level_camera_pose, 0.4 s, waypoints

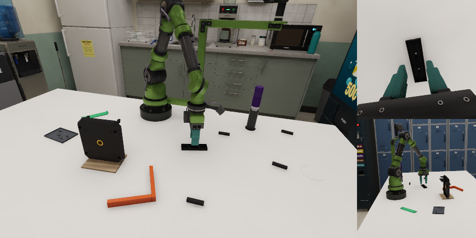R 74 423 642, 1 100 0, 2 0 -100, 40. Camera 468, 1 47 89, 100 -3 0
R519606410501600500502500400040

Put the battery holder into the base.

R519606410501600500502500400035
